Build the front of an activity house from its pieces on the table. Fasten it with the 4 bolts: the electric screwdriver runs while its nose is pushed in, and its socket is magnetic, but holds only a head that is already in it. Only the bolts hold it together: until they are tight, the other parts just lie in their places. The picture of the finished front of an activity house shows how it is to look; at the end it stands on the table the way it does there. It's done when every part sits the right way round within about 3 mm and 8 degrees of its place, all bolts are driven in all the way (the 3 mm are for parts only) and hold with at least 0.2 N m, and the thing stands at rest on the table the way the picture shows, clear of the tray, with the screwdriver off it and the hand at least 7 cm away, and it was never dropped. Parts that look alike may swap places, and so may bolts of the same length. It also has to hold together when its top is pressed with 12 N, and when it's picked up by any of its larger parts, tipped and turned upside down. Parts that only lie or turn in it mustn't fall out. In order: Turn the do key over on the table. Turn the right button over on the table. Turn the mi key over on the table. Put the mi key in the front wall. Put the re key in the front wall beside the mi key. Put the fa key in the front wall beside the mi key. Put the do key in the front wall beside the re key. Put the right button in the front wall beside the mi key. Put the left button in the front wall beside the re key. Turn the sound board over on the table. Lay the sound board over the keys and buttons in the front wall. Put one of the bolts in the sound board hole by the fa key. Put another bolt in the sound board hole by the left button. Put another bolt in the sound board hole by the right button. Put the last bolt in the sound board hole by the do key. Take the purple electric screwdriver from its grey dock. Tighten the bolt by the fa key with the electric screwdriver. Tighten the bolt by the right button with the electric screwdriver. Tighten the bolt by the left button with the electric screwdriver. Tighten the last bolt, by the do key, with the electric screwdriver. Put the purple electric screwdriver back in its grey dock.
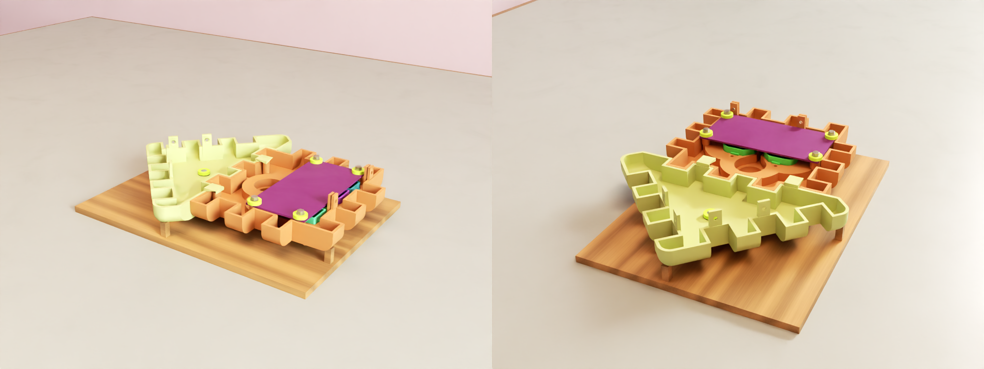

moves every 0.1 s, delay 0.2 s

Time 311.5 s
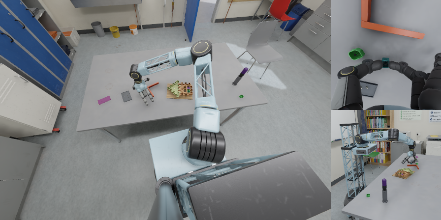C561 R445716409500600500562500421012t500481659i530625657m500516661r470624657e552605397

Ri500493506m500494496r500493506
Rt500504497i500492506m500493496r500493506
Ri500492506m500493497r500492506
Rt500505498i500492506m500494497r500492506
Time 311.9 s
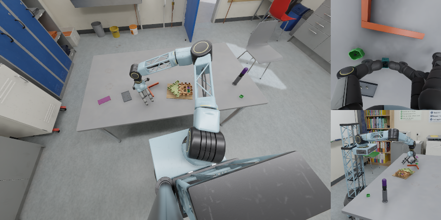C561 R445716409500600500562500421012t500480658i530619662m500515660r470619662e552605397

Ri500492505r500492506
Ri500492505r500492505
Ri500492505r500492505
Ri500492505r500492505
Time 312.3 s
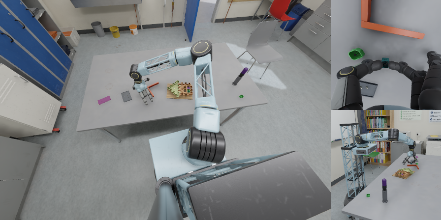C561 R445716409500600500562500421012t500480658i530609668m500515660r470610669e552605397

Ri500492504r500492505
Ri500492504
Ri500493504r500497502
Rr500499500
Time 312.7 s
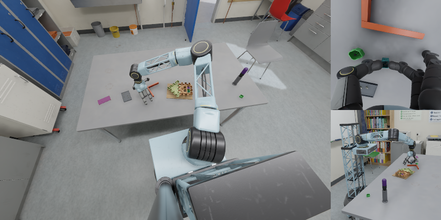C561 R445716409500600500562500421012t500480658i530600673m500515660r470600674e552605397

Ri500497502
hold
R500499500r500498501
R500498500r500497501
R502496501500502500500
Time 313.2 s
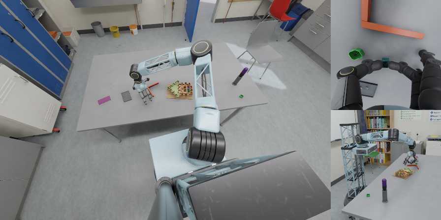C561 R445716409500600500562500421012t500480658i530595676m500515660r470599675e552605397

R506492504500507500500r500498501
R512488507501514499500r500498501e510491498
R519487509502522499500
R525488512502528499500e518484494
